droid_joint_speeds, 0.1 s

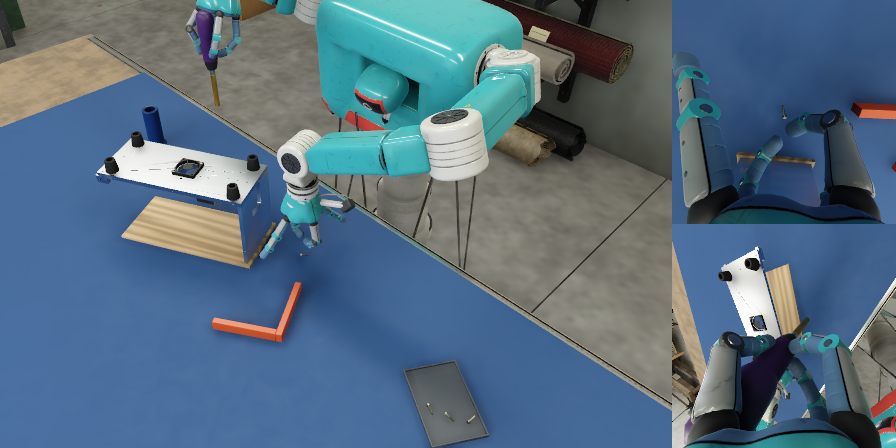R joints 97 69 -47 122 -80 99 110, 410 -201 336, 40 9 -91, -78 55 -29, 24, tips 0 -22 121, 16 0 118, 0 15 118, -20 0 120. L joints 97 40 -96 100 -84 67 157, 447 99 46, 0 -2 -100, 17 98 -2, 10, tips 0 12 111, 95 0 110, 0 -12 111, -92 0 112. Torso joints 347. Base. Camera 1054 800 910, -53 -53 -66, -71 70 1

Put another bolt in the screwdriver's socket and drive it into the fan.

[0.00, 0.00, 0.00, 0.00, 0.00, 0.00, 0.00, 0.93, 0.000, 0.000, 0.000, 0.000, 0.000, 0.000, 0.000, 0.000, 0.000, 0.000, 0.000, 0.000, 0.01, -0.06, -0.03, -0.05, -0.01, 0.05, -0.03, 0.92, 0.000, 0.000, 0.000, 0.000, 0.000, 0.000, 0.000, 0.000, 0.000, 0.000, 0.000, 0.000, 0.000, 0.000, 0.000, 0.00]
